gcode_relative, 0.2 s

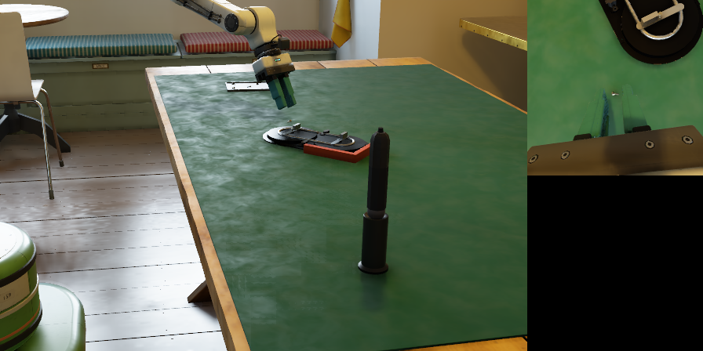R 776 45 51, 26 -44 -86, -86 -50 0, 22. Base. Camera 336 -1912 578, 18 92 -34, 98 -19 0

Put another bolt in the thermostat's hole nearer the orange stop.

G91 G1 X3.9 Y-3.7 Z0.8 A12.4 B7.3 C1.1 S21.8
